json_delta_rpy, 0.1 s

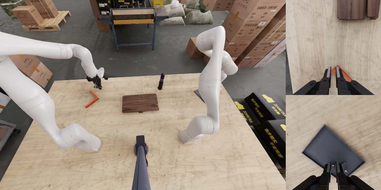R 425 -618 41, 6 -2 -100, 42 91 1, 11. L 470 304 151, 0 0 -100, -100 0 0, 11. Camera -89 -5 814, 56 -4 -83, -7 -100 0

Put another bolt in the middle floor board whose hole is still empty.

{"right": {"position": {"x": -0.2, "y": -0.1, "z": -0.4}}}
